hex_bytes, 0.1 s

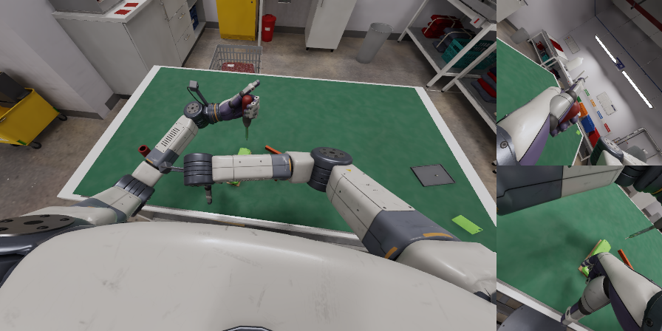R -120 556 231, -3 96 -27, 13 27 95, 72, tips 15 -12 123, 15 105 124, 6 44 74, -10 40 66, -21 39 60. L 39 353 403, 78 -19 -60, -61 2 -79, 0, tips 64 -97 79, 21 -36 82, 5 -30 72, -11 -29 67, -29 -44 76. Base. Head 9 60. Camera 659, 0 87 50, 100 0 0

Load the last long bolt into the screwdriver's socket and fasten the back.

80080080080080080040C800800800800800800800800800800800800800800800800800800800800800FFF8008008008008008008008008008008008008008008008027F7800800800
